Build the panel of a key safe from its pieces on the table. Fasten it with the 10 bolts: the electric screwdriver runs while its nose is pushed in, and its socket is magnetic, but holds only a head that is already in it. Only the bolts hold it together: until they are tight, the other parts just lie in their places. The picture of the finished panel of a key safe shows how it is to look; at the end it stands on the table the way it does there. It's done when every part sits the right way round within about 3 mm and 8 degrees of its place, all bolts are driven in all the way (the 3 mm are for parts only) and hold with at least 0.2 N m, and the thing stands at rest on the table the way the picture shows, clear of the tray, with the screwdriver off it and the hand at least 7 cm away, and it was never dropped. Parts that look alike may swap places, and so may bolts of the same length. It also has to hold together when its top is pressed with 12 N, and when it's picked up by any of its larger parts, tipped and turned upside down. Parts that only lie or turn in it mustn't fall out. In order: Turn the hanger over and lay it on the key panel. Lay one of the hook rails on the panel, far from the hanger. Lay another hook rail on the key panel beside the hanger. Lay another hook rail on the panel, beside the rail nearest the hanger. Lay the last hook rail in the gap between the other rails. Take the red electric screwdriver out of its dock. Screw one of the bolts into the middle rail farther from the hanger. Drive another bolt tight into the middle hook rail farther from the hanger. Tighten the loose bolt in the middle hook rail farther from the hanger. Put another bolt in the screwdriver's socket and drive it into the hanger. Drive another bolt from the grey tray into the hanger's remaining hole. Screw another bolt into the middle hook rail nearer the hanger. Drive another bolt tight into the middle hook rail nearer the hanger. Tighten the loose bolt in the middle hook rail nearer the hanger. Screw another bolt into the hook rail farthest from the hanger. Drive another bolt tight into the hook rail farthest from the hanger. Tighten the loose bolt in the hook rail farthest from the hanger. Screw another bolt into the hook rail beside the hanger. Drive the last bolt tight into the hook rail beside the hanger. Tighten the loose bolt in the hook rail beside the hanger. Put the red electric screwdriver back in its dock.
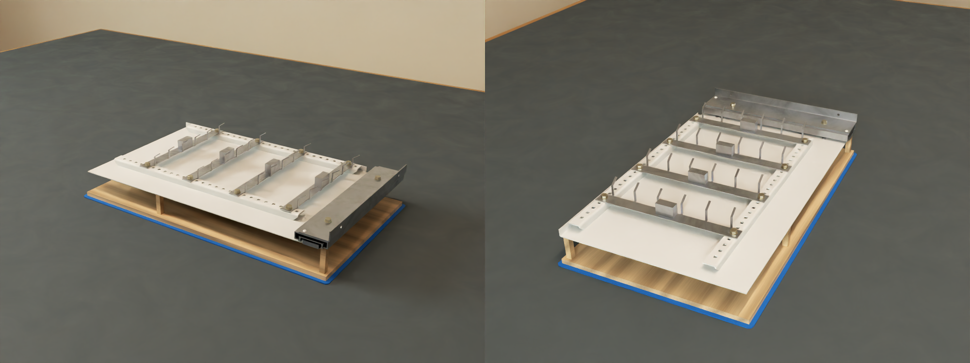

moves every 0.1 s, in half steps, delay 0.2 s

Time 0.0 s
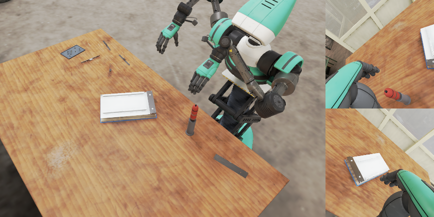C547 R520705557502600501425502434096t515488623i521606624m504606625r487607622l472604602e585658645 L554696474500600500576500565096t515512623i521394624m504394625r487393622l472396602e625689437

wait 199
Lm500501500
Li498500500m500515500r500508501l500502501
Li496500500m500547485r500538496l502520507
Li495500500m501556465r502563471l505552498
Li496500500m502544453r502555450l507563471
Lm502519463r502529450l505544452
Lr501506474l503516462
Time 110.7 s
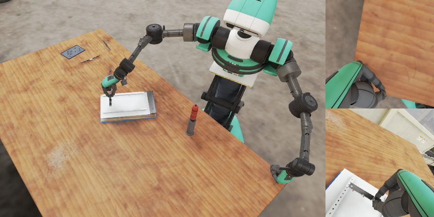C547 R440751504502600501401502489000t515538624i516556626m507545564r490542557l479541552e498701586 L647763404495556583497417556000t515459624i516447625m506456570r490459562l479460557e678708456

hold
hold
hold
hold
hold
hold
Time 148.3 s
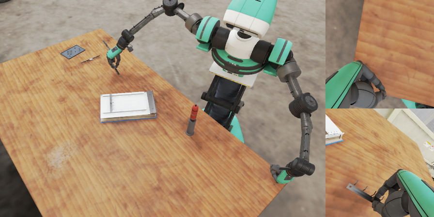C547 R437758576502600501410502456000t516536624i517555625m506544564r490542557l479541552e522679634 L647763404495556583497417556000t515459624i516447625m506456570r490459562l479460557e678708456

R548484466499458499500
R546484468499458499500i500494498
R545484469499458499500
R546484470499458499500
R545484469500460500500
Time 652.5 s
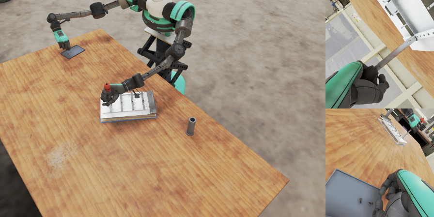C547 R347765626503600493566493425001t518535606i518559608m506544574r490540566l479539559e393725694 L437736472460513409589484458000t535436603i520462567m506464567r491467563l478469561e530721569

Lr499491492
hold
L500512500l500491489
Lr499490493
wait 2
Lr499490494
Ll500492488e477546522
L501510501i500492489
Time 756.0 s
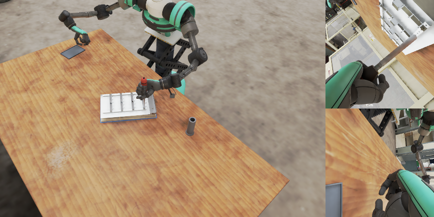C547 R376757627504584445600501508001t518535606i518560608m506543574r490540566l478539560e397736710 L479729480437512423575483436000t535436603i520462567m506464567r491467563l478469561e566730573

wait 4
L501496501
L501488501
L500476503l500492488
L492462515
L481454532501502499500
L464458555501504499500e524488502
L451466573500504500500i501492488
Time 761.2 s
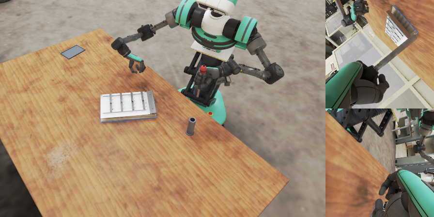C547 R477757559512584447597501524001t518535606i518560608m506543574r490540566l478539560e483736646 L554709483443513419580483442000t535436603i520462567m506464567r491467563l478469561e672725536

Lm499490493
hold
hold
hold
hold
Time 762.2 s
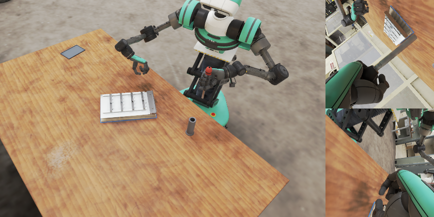C547 R481757556513584447597501525001t518535606i518560608m506543574r490540566l478539560e488736642 L559709481444513418580482443000t535436603i520462567m505463567r491467563l478469561e678725534

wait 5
Ll500492488
L500498500
L493498487
L484496468
L474496442
L469496425
L465496415
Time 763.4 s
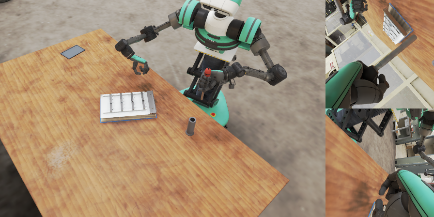C547 R481757556513584447597501525001t518535606i518560608m506543574r490540566l478539560e488736642 L557708477444513418580482443000t535436603i520462567m505464567r491467563l478469561e675725533

L462496415
L462498418
L466500425r499490494
L476510445l501492487
L487524468
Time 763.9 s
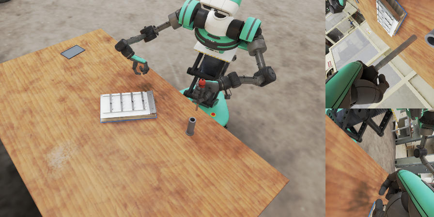C547 R481757556513584447597501525001t518535606i518560608m506543574r490540566l478539560e488736642 L548709455444513418580482442000t535436603i520462567m505464567r491467563l478469561e658724528

L496528487
L502522496
L503510500i501492489
hold
hold
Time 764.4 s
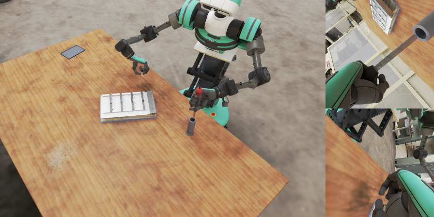C547 R481757556513584447597501525001t518535606i518560608m506543574r490540566l478539560e488736642 L545714449444513418580482442000t535436603i520462567m505464567r491468562l478469560e650725528

Lr498489495
hold
L501500501
L500504500
L500506500
L500508500
L500508500
L500510500i500492489
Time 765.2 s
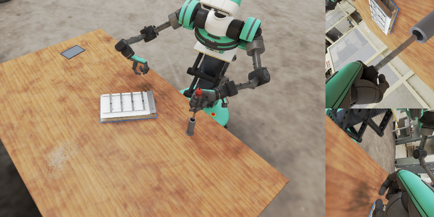C547 R481757556513584447597501525001t518535606i518560608m506543574r490540566l478539560e488736642 L545716449444513418580482443000t535436603i520462567m505464567r491468562l478469560e650726528

L500508500
L500510500
L501506501
L501504501
Ll500492488
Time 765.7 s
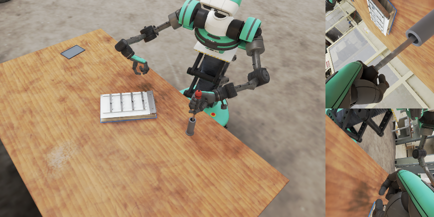C547 R481757556513584447597501525001t518535606i518560608m506543574r490540566l478539560e488736642 L545719449444513418580482443000t535436603i520462567m505464567r491468562l478469560e650727528

Lr499489495
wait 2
L501504501
L501516501
L501534501
L501550504
L501560504e507524510
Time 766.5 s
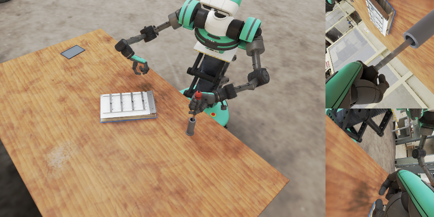C547 R481757556513584447597501525001t518535606i518560608m506543574r490540566l478539560e488736642 L545720449444513418580482443000t535436603i520462567m505464567r491467562l478469561e650728529

L500560503
L501552501
L499538501
L501528501
L501518501l501492488
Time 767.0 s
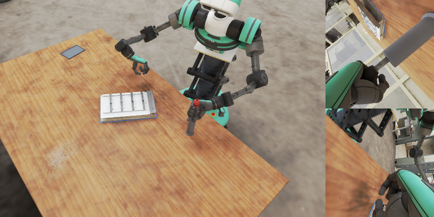C547 R481757556513584447597501525001t518535606i518560608m506543574r490540566l478539560e488736642 L545734449444513418580482443000t535436603i520462567m505464567r491467562l478469561e651734531

L501510501i501492489
L500502500
hold
hold
hold
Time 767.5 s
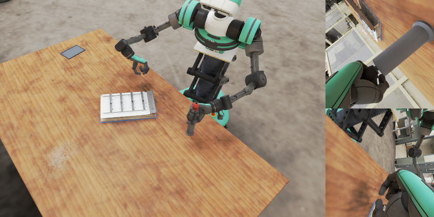C547 R481757556513584447597501525001t518535606i518560608m506543574r490540566l478539560e488736642 L545739449444513418580482443000t535436603i520462567m505464567r491467562l478469561e650737533

hold
L501502501
L500508503
L499512501
L500512500
L501498501
Li500492489
hold
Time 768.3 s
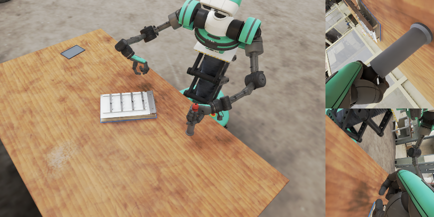C547 R481757556513584447597501525001t518535606i518560608m506543574r490540566l478539560e488736642 L545741449444513418580482443000t535436603i520462567m505464567r491467562l478469561e649737533

hold
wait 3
L500498500
L499500499
L499502499
L503502497
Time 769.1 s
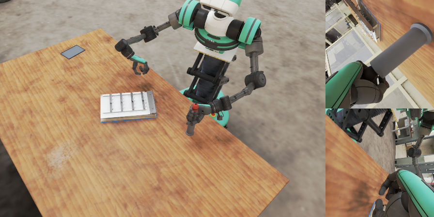C547 R481757556513584447597501525001t518535606i518560608m506543574r490540566l478539560e488736642 L545741449444513418580482443000t535436603i520462567m505464567r491467562l478469561e650737533

L504502499
L507502502
L504504504
L504504507
L503504509r498489495
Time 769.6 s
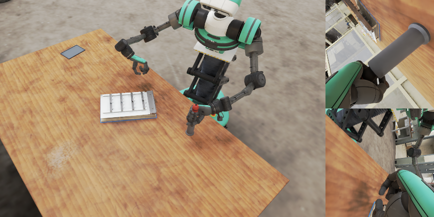C547 R481757556513584447597501525001t518535606i518560608m506543574r490540566l478539560e488736642 L545742449444513418580482443000t535436603i520462567m505464567r491467562l478469561e649738533

L501502510l500492488
L498504510
L496502507
L496502504
L496502501i501492489
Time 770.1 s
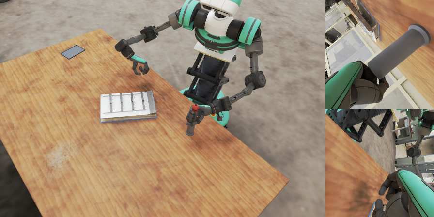C547 R481757556513584447597501525001t518535606i518560608m506543574r490540566l478539560e488736642 L545742449444513418580482443000t535436603i520462567m505464567r490467563l478469561e650738533

L500502500
L501500499
L504500499
L503500503
L503500506
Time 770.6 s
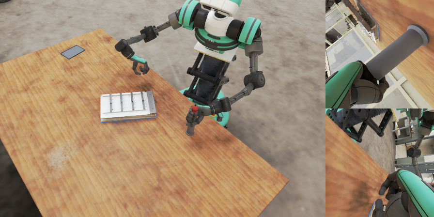C547 R481757556513584447597501525001t518535606i518560608m506543574r490540566l478539560e488736642 L545743449444513418580482442000t535436603i520462567m505464567r490467563l478469561e648738533

L503502506
L503504506l501492487
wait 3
L503502506500500500500
Lr499490495
hold
Ll500492487
hold
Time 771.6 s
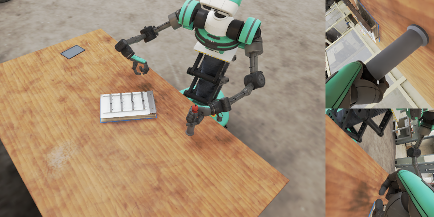C547 R481757556513584447597501525001t518535606i518560608m506543574r490540566l478539560e488736642 L545743449444513418580483443000t535436603i520462567m505464567r491467563l478469561e649738534

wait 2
Lt499499499i500499499m500499499r500497498l500496496
Lt499504505i500503510m500500503
Lt497520516i500496537m500496522r500500507l501498501
Lt490545524i502466556m499469549r498485541l500497519
Lt485560517i504440548m499438552r496454557l497474542
Lt485552507i502438522m499442535r497433549l492439540
L500502500t488534498i499461501m499460511l495434522
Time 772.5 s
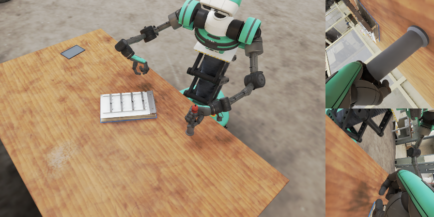C547 R481757556513584447597501525001t518535606i518560608m506543574r490540566l478539560e488736642 L545743449444513418580483443000t533454618i520460603m505460591r491468574l477469568e649738534

Lt493518496i498483496m500481500l498456501
Lt496509497m500489499r500485498l501481494
Lr500490498l500492496
L504500507
L513500520t500501500l500496498
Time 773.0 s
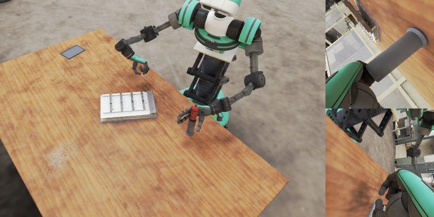C547 R481757556513584447597501525001t518535606i518560608m506543574r490540566l478539560e488736642 L545743449444513418580482443096t516510624i521398625m504396626r488400623l472402606e649738534

L528500539
L540498558
L546496569
L546494572
L547488571
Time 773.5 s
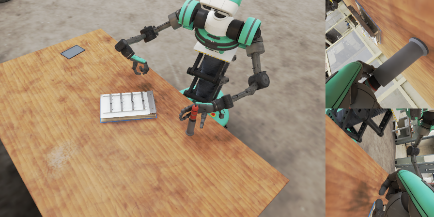C547 R481757556513584447597501525001t518535606i518560608m506543574r490540566l478539560e488736642 L549744455444513418580482443096t515512623i521398625m504393625r488393622l472396602e659740536

L546476569
L540470561e567474516
L531470545
L520480528
hold
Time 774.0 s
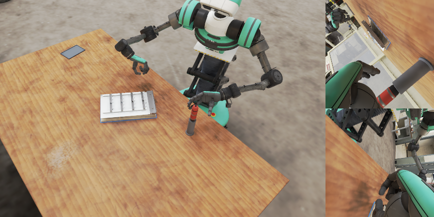C547 R481757556513583447597501525001t518535606i518560608m506543574r490540566l478539560e488736642 L561740474444513418580483443096t515512623i521398625m504393625r488393622l472396602e679738541

hold
hold
hold
hold
hold
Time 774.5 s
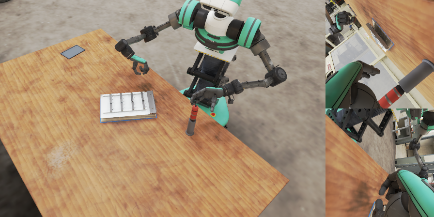C547 R481757556513584447597501525001t518535606i518560608m506543574r490540566l478539560e488736642 L564737477444513418580483443096t515512623i521398625m504393625r488393622l472396602e683736542

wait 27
R499498499500504500500t500495500i499504500
R496492493503514500500t500490500i499509500
R492484486507528502500t499486501i498514500
R488474478511546500500t497486501i498514500
R485470473514558500500t499490501
R483468470514562500500t499495500
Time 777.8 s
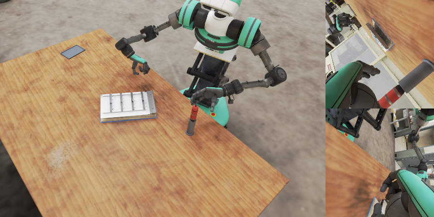C547 R480755555508585448599501516014t517526606i517568608m506543574r490540566l478539560e488736643 L564737477444513418580483443096t515512623i521398625m504393625r488393622l472396602e682736542

R481466468514562498500
R481466468513562496500
R481466465514562495500
R480464467513564493500
R480464467512564492500
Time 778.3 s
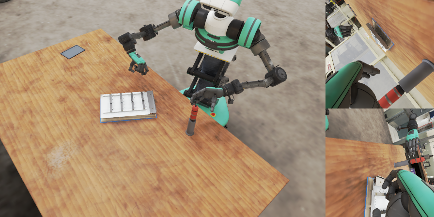C547 R475747547483592464591501459028t516517607i516577608m506543574r490540566l478539560e487733643 L564737477444513418580483443096t515512623i521398625m504393625r488393622l472396602e682736542

R480466467510562490500
R480468467510562490500
R479466465509562489500
R478466468506564489500
R477468469505564487500
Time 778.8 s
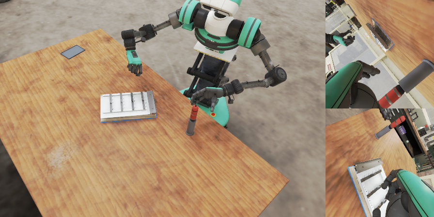C547 R470740540477596484561501421028t516517607i516577608m506543574r490540566l478539560e486729636 L564737477444513418580483443096t515512623i521398625m504393625r488393622l472396602e682736542

R477470472505562487500
R477468469503562486500
R477468469500562486500
R477468469499564484500
R476470471498562486500
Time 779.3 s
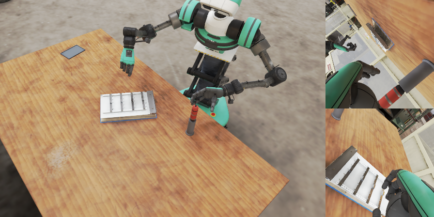C547 R464731532485599501505502400028t516517607i516577608m506543574r490540566l478539560e487724627 L564737477444513418580483443096t515512623i521398625m504393625r488393622l472396602e682736542

R476470471496562487500
R477470472496560487500
R482476478496548490500
R486482485497534494500
R493492493499518499500
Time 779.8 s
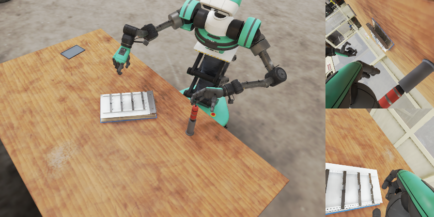C547 R458723524500600503454502411028t516517607i516577608m506543574r490540566l478539560e489718616 L564737477444513418580483443096t515512623i521398625m504393625r488393622l472396602e682736542

hold
hold
hold
hold
hold
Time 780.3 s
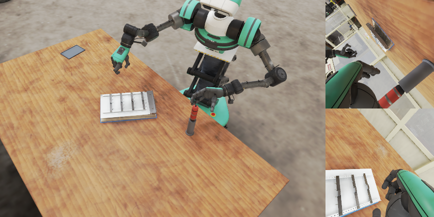C547 R457722523501600501444502417028t516517607i516577608m506543574r490540566l478539560e491716613 L564737477444513418580483443096t515512623i521398625m504393625r488393622l472396602e682736542

hold
hold
hold
hold
hold
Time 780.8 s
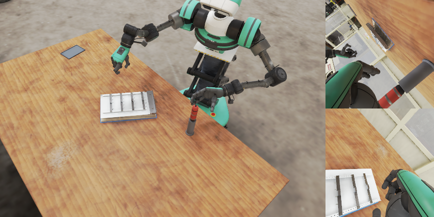C547 R457722523501600502444502417028t516517607i516577608m506543574r490540566l478539560e491716613 L564737477444513418580483443096t515512623i521398625m504393625r488393622l472396602e682736542

done
